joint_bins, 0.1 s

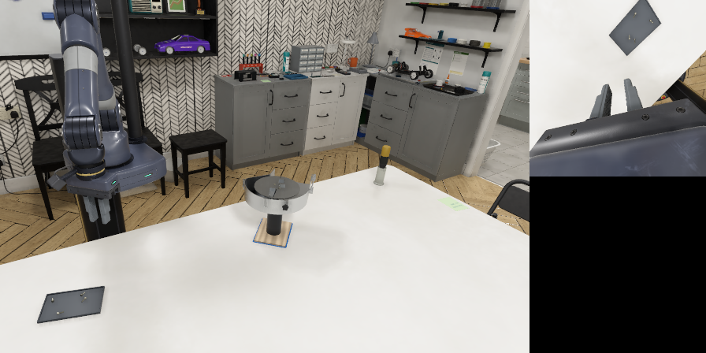R joints 23 35 91 0 54 -150, 463 -174 252, 1 0 -100, -81 -59 -1, 24. Torso joints 585. Base. Camera 1273 -382 776, -64 61 -46, 67 74 5

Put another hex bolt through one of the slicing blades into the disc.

128 128 128 128 128 128 55 128 127 123 128
